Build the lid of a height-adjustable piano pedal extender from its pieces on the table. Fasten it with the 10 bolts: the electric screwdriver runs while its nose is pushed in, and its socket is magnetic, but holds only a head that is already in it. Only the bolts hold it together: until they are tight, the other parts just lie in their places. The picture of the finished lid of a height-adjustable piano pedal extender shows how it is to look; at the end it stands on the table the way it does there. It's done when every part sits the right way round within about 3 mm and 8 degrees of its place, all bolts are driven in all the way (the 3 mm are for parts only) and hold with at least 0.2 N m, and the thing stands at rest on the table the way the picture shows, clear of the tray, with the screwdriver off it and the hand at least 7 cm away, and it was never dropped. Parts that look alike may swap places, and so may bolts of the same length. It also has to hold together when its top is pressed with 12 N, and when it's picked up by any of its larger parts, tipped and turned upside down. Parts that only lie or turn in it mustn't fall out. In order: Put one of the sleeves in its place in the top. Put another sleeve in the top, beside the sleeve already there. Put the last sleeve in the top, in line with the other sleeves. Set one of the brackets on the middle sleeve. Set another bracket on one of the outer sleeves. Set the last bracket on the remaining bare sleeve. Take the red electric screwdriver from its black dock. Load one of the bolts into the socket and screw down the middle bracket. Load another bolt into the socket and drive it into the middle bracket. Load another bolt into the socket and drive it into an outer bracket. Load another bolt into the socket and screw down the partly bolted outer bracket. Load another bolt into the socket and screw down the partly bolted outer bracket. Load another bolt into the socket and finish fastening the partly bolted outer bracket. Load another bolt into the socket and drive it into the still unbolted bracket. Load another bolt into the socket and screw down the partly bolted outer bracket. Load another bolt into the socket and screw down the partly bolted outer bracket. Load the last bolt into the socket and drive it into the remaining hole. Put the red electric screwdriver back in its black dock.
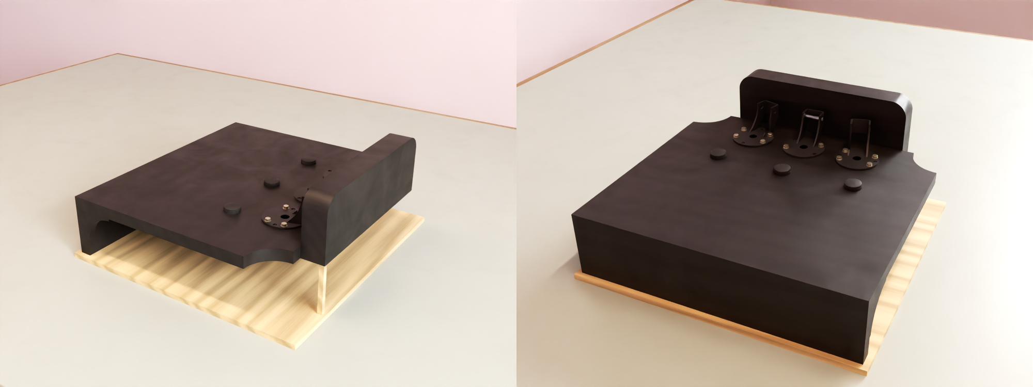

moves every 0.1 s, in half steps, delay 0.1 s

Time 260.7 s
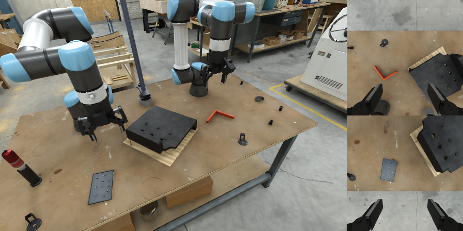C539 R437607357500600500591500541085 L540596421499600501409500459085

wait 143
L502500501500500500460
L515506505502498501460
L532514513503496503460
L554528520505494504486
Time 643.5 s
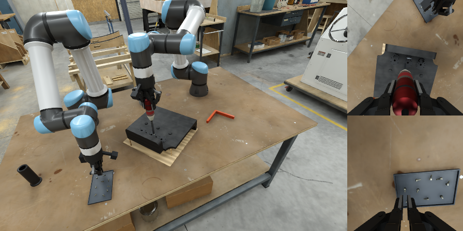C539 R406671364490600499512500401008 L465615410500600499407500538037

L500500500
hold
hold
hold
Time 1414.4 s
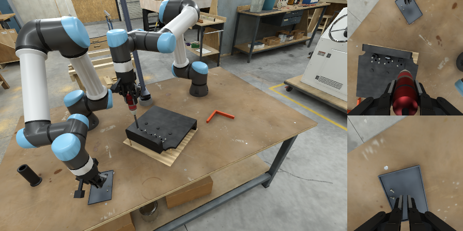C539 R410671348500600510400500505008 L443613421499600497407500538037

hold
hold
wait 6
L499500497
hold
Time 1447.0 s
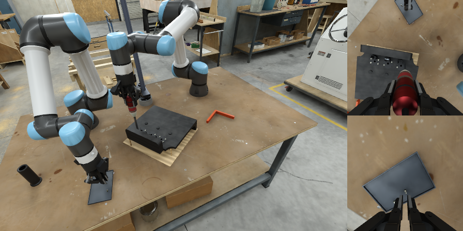C539 R414671354510599497531500595009 L442616420499600497407500538037

R506510502500480500500
R504510501500478500500
R504510501500478500500
R504508501500482500500
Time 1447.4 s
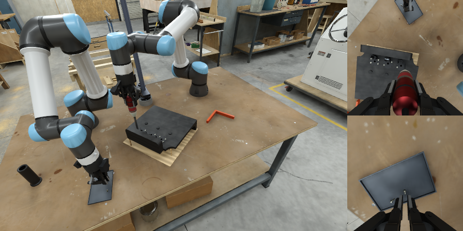C539 R415674354510600499516500599009 L442615420499600497407500538037

R502508501500486500500
R500506500
R500506500500498500500
R501506498
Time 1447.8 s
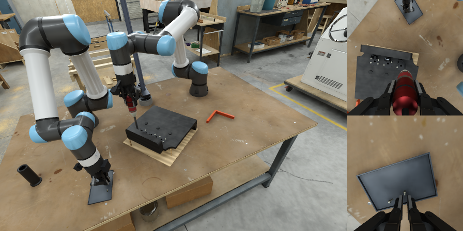C539 R415675354510600500509499600009 L442615420499600497407500538037

R499506497
R498504499
R499504502
R500504500
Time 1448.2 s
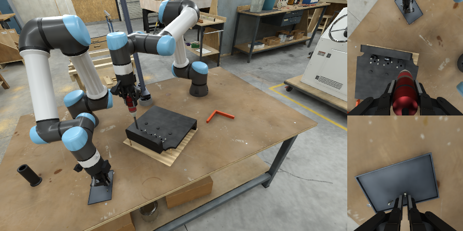C539 R415676354510600500509500600009 L442616420499600497407500538037

hold
R500502500
R500502500
R500504500
R500504500
R500500500
hold
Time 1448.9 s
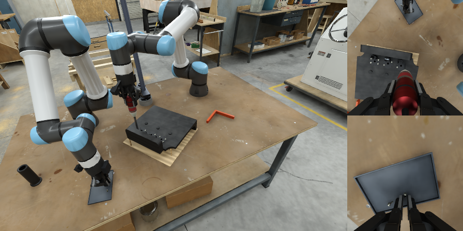C539 R415677354510600500509500600009 L442616420499600497407500538037

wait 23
R500500500501500504500
R502500501501500509500
R502500501499500508500
hold
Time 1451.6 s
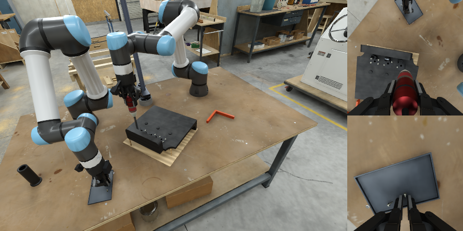C539 R415677354505600500509500600009 L442615420499600497407500538037

hold
hold
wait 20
R500500500500500500491
hold
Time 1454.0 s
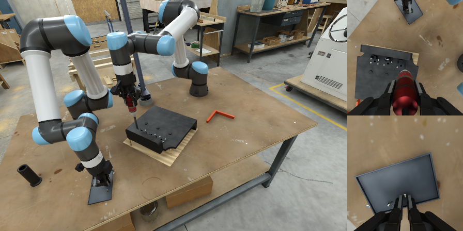C539 R415677354505600500509500600002 L442616420499600497407500538037

hold
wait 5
R500500500500500500506
hold
hold
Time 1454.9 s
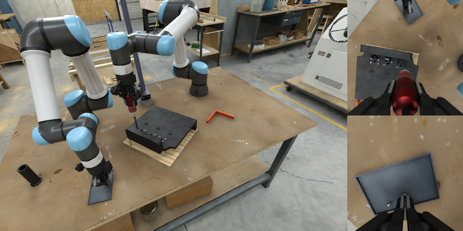C539 R415677354505600500509500600002 L442615420499600497407500538037

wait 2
R500492500
R499480502
R497474501
R498476499
